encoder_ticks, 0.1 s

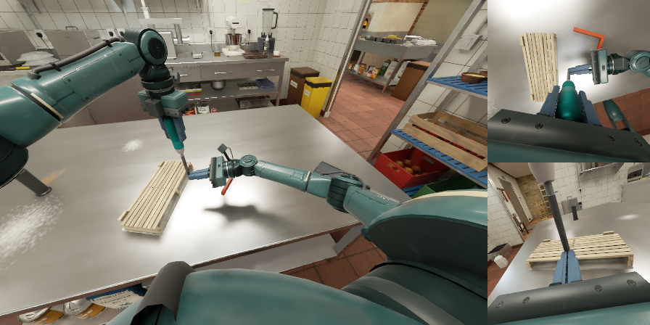R joints 46 31 -64 77 139 -35 90, 549 2 101, 26 95 -16, 96 -27 0, 1. L joints 97 4 -78 55 89 -104 12, 553 12 273, 0 -1 -100, -65 -76 0, 35. Torso joints 354. Base. Head -21 42. Camera 108 -30 528, 69 -26 -67, -35 -93 0
2576,2398,1325,2921,3627,1655,3076,1,3149,2092,1158,2679,3058,870,2181,35,354,0,0,2048,1812,2526

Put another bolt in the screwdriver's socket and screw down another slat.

2576,2395,1327,2914,3628,1650,3073,0,3149,2091,1161,2679,3051,865,2103,0,354,0,0,2048,1812,2526
